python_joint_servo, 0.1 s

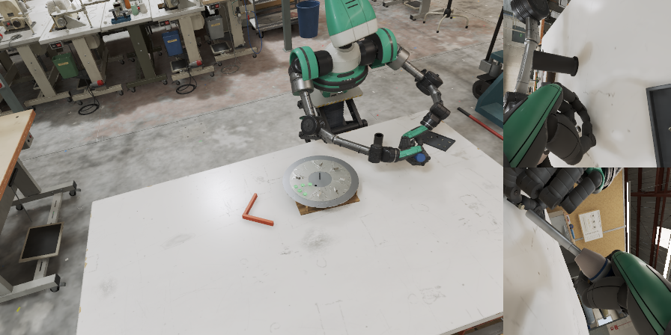R joints 61 9 -39 61 104 -40 -110, 695 89 51, 62 53 -58, -18 82 55, 0, tips 36 64 103, 20 36 70, 5 35 70, -9 31 66, -21 29 64. L joints 52 42 -40 97 90 -69 -97, 554 106 0, 47 -25 -85, 46 89 0, 0, tips 18 -39 106, 19 -52 107, 7 -45 63, -10 -43 56, -22 -42 51. Torso joints 149. Base. Camera 1561 -770 1064, -75 12 -66, 26 96 -13
right.servo_j([1.059, 0.149, -0.688, 1.063, 1.816, -0.704, -1.914])
right.gripper.move(0.000)
right.move_thumb(0.036, 0.064, 0.103)
right.move_index(0.020, 0.036, 0.070)
right.move_middle(0.005, 0.035, 0.070)
right.move_ring(-0.009, 0.031, 0.066)
right.move_little(-0.021, 0.029, 0.064)
left.servo_j([0.908, 0.737, -0.696, 1.690, 1.575, -1.211, -1.697])
left.gripper.move(0.000)
left.move_thumb(0.018, -0.039, 0.106)
left.move_index(0.019, -0.052, 0.107)
left.move_middle(0.007, -0.045, 0.063)
left.move_ring(-0.010, -0.043, 0.056)
left.move_little(-0.022, -0.042, 0.051)
torso.move(0.149)
base.move(0.000, 0.000, 0.000)

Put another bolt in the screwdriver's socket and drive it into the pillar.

right.servo_j([1.053, 0.155, -0.695, 1.076, 1.809, -0.699, -1.901])
right.move_thumb(0.034, 0.066, 0.102)
right.move_index(0.022, 0.044, 0.057)
right.move_middle(0.005, 0.043, 0.058)
right.move_ring(-0.010, 0.041, 0.052)
right.move_little(-0.021, 0.039, 0.048)
left.servo_j([0.906, 0.736, -0.697, 1.687, 1.574, -1.209, -1.700])
left.move_thumb(0.018, -0.043, 0.104)
left.move_index(0.020, -0.046, 0.103)
left.move_little(-0.021, -0.041, 0.051)
